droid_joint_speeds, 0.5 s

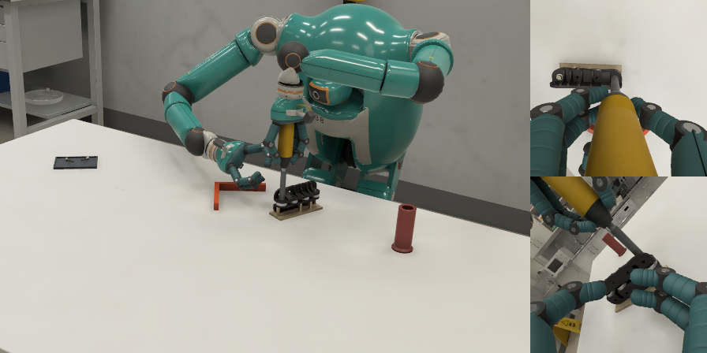R joints 46 54 -38 104 142 -29 43, 495 -38 86, 25 97 -6, 70 -23 -68, 22, tips 0 -20 129, 12 19 131, -12 19 130. L joints 110 40 -65 85 -93 97 40, 545 28 154, 5 -1 -100, 88 -48 5, 21, tips 0 19 145, 12 -19 146, -12 -20 146. Torso joints 395. Base. Camera 2035 654 772, -84 -38 -38, -43 90 5

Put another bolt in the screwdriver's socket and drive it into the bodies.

[0.38, 0.23, -0.36, 0.14, -0.39, 0.35, 0.18, 0.31, 0.000, -0.074, 0.032, 0.000, 0.072, 0.031, 0.000, 0.072, 0.031, 0.02, 0.01, 0.01, 0.00, 0.01, 0.02, 0.00, 0.95, 0.000, -0.002, 0.000, 0.000, 0.000, 0.000, 0.000, 0.000, 0.000, 0.000, 0.000, 0.000, 0.000]
